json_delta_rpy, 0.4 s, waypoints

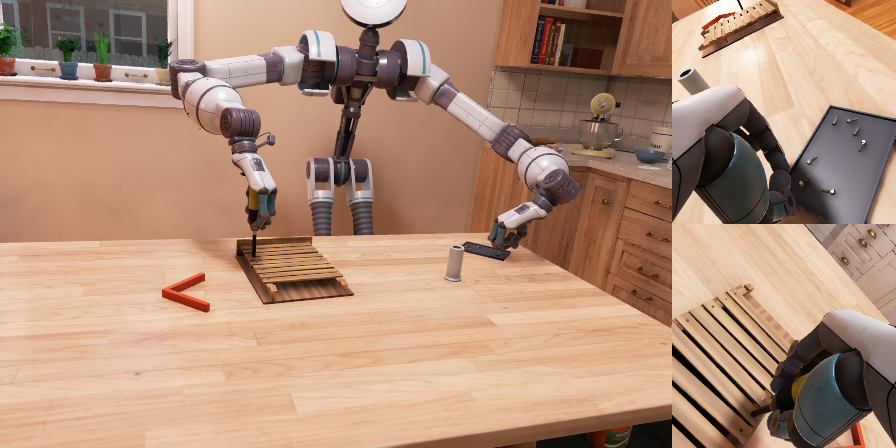R 742 -497 140, -10 -10 -99, 94 32 -13, 20, tips 22 39 153, 34 78 155, 9 80 154. L 731 273 32, -18 -1 -98, -7 100 0, 0, tips 24 -49 133, 28 -64 135, 9 -55 87. Base. Camera 2050 -702 539, -91 30 -29, 29 96 8

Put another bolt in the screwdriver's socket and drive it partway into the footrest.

{"right": {"position": {"x": -0.1, "y": -0.1, "z": -4.2}, "rotation": {"roll": 0.2, "pitch": 0.1, "yaw": 0.0}, "grip": 0.04, "thumb": {"thumb_x": 0.3, "thumb_y": 24.1, "thumb_z": -8.1}, "index": {"index_x": -2.0, "index_y": -7.8, "index_z": -2.3}, "middle": {"middle_x": -0.9, "middle_y": -12.9, "middle_z": -5.0}}, "left": {"position": {"x": 0.7, "y": -0.1, "z": 0.5}, "rotation": {"roll": 0.3, "pitch": -0.1, "yaw": 0.0}, "grip": 0.01, "thumb": {"thumb_x": -0.2, "thumb_y": -1.7, "thumb_z": -1.0}, "index": {"index_x": 0.1, "index_y": 0.8, "index_z": -0.5}, "middle": {"middle_x": 0.0, "middle_y": 0.0, "middle_z": -0.6}}}
